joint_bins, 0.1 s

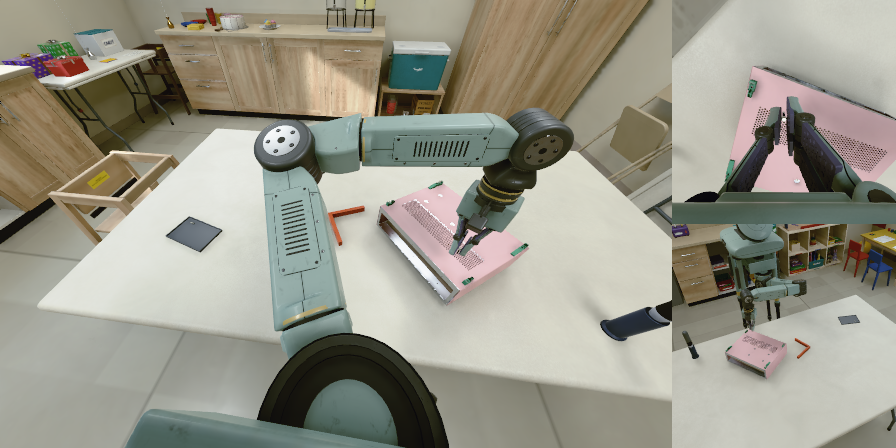R joints -27 104 76 116 68 96 123, 559 -227 165, -6 0 -100, 57 82 -3, 6. Torso joints 606. Base. Camera 233 10 573, 65 9 -75, 13 -99 0

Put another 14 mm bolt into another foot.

132 127 126 134 135 124 136 1 128 128 128 128
